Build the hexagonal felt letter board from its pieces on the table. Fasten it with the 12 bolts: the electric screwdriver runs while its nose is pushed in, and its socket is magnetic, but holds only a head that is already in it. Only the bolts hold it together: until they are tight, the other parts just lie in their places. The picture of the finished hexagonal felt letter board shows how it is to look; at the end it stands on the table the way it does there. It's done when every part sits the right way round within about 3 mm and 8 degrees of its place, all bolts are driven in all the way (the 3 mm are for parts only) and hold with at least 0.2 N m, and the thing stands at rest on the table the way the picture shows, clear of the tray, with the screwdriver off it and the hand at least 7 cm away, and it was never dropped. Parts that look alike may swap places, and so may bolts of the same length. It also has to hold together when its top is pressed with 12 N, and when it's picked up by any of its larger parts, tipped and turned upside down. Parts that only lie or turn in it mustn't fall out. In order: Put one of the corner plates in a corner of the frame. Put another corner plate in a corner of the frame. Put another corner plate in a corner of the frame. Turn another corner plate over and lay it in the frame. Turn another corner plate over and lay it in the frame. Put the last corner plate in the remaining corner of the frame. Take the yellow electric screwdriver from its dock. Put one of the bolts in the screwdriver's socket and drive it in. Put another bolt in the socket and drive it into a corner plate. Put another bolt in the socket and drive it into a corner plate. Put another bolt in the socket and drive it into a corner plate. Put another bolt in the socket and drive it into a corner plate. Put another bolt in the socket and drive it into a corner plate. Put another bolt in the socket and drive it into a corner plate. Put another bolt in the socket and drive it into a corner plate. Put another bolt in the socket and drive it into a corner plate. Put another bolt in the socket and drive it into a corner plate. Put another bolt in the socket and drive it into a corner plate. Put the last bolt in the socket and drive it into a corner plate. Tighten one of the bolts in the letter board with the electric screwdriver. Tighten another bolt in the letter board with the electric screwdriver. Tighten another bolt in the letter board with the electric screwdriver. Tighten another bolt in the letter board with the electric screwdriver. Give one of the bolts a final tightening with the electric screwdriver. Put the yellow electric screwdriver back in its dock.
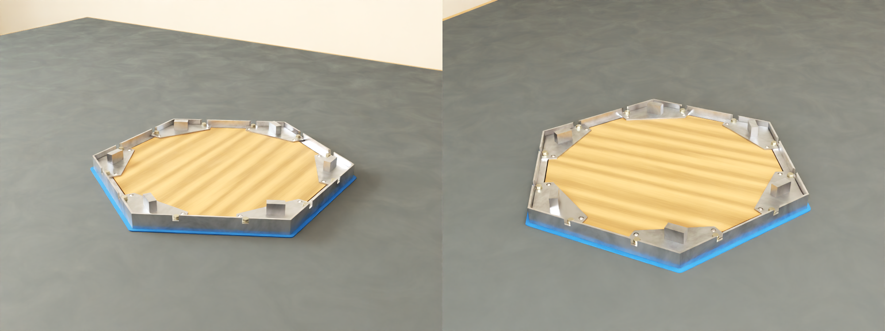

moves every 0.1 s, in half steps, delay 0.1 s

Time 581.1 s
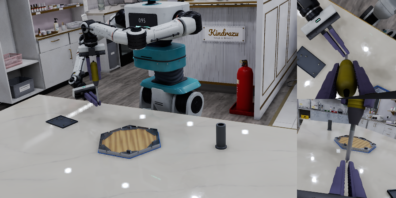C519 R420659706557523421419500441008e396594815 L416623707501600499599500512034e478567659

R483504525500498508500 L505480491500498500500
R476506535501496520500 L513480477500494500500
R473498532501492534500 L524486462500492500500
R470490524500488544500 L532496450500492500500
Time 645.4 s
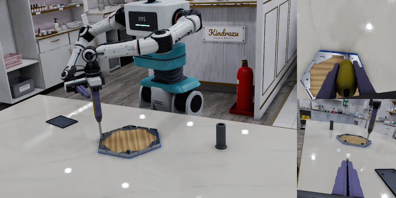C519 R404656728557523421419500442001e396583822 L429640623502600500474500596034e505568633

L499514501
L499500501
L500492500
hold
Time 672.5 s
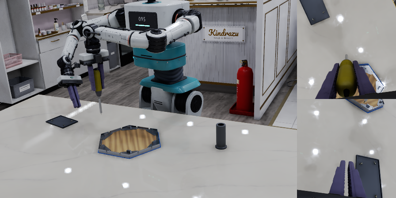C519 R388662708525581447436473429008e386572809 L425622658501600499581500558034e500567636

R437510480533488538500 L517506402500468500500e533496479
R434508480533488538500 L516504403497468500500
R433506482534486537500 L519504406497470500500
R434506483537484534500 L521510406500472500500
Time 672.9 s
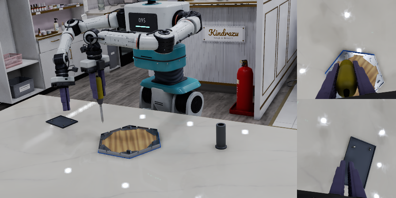C519 R374663703503595470451475417008e382568791 L429624635501600499565500576034e507567632

R434508480538486532500 L521512403500472500500
R437512480538486530500 L520510401499472501500
R448518485532488524500 L520510404499474501500e506492497
R460522490525490517500 L523514407497474500500
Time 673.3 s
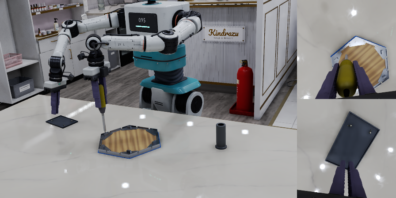C519 R359664699482598497465490407008e383567769 L434627613501600500547499588034e511568630

R476522494516492512500 L516524423497478500500
R489518498510496507500 L510534444499484499500
R497510500504498504500 L506530467499490499500
R499504501 L502522486497494500500
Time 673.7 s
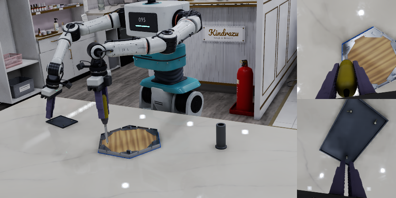C519 R353668697472596509471501404008e387570756 L438633596502600500532499595034e508568631

L498510496
L500502500500498500500
hold
hold
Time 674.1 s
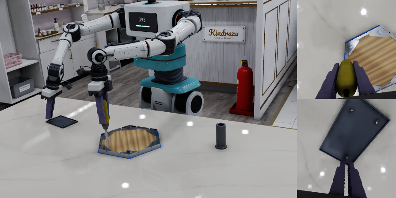C519 R352668697471595509471501404008e387570756 L438636593502600500529500596034e508569632

hold
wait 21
R500500500500500500492
R500500500500498497500
R500500500500496492500
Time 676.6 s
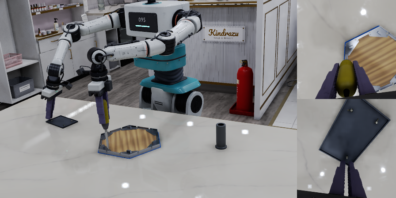C519 R352668697472596509471501404008e387570756 L438636594502600500529500596034e508569632

R497502500498494482500
R499502501496490475500
R499502501493488472500
R499502501493488472500
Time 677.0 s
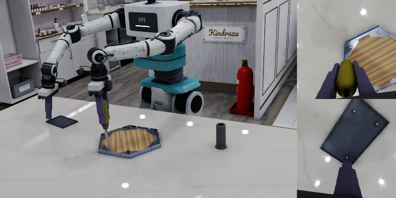C519 R352669697486599506478502403000e387572757 L438636594502600500529500596034e508569632

R499502499495492479500
R500500497495494487500
R500500500
R499500501499500499500
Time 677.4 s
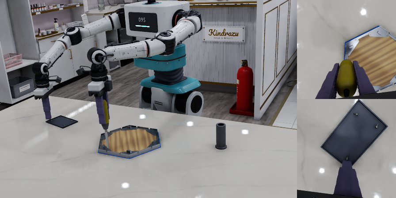C519 R352669697499600501484501401000e388575757 L438636593502600500529500596034e508569632

hold
hold
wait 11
R500502500
R499506501
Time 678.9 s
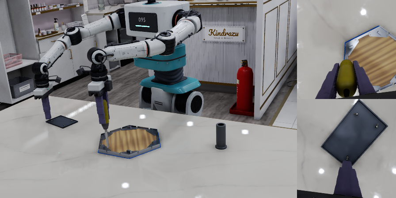C519 R352670697500600501483501401000e387575758 L438636594502600500529500596034e508569632

R500510503
R501512501
R507508498
R513504498
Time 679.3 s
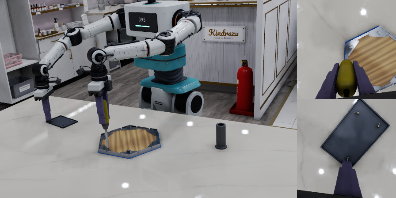C519 R352672697500600501483501401000e388576757 L438636594502600500529500596034e508569632

R515500498
R515500498
R517500496
R518500498
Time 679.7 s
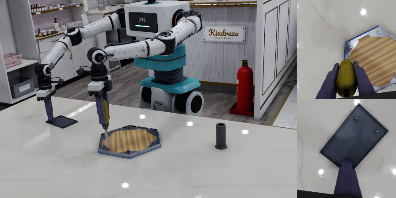C519 R355672696500600501483501401000e387575758 L438636594502600500529500596034e508569632

R518500498
R515500498500500500514
R507494498500500500509
R501490499
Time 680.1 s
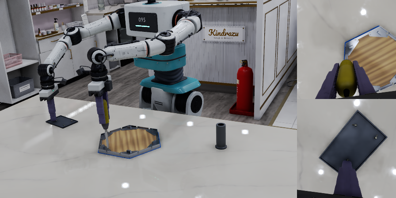C519 R359672696499600501483501401000e387575759 L438636594502600500529500596034e508569632

R497488500
R497492500
R499496501
R499498501
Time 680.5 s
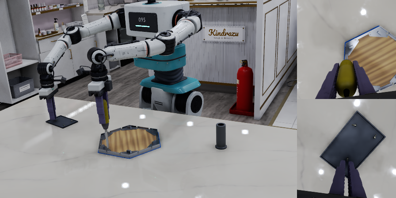C519 R358670696500600501483501401008e387574759 L438636594502600500529500596034e508569632

hold
hold
hold
hold
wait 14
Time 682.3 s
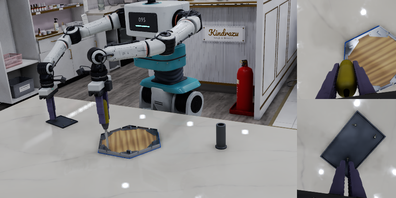C519 R358670696500600501483501401008e387574760 L438636594502600500529500596034e508569632

hold
hold
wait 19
R501504499 L499498501
R503512500 L493502502
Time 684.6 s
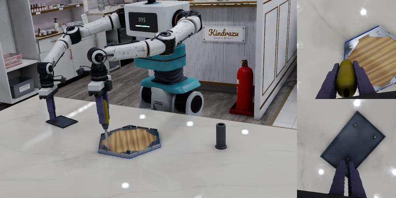C519 R358670696500600501483501401008e387574760 L438636594502600500529500596034e508569632

R503516500 L492506503
R501516499 L494506503
R501512499
L500500500
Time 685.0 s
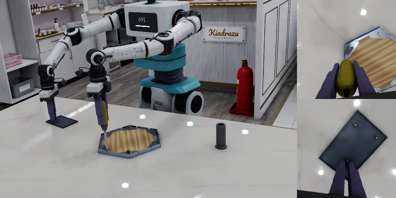C519 R359673696500600501483501401008e387575759 L437638594502600500529500596034e506570633

hold
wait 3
L499498499
L499500499
L499502501
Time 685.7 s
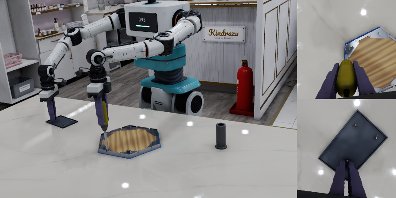C519 R359673696500600501483501401008e387576758 L437638594502600500529500596034e506570633

L501504501
L500504500
L500504500
hold
